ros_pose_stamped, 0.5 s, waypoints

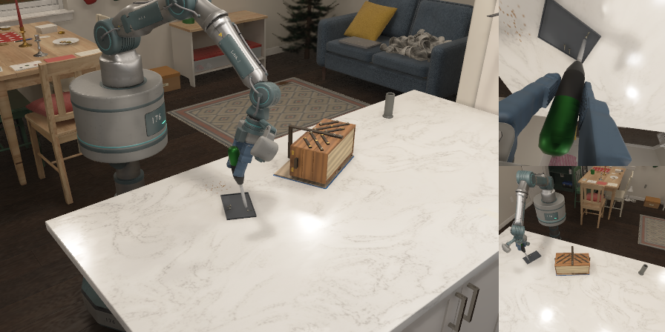R 605 -286 926, -25 -27 -93, 72 -69 0, 36. Base. Camera 1124 -1556 1674, -31 83 -47, 94 35 -1
pose: {position: {x: 0.6052, y: -0.2864, z: 0.9260}, orientation: {x: 0.903, y: 0.386, z: -0.172, w: 0.074}}
gripper: {position: 0.0356}
base: {forward: 0.0000, left: 0.0000, turn_left: 0.000}

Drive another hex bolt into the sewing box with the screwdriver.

pose: {position: {x: 0.5209, y: -0.3423, z: 0.8868}, orientation: {x: 0.939, y: 0.320, z: 0.117, w: -0.042}}
gripper: {position: 0.0000}
base: {forward: 0.0001, left: 0.0000, turn_left: 0.001}
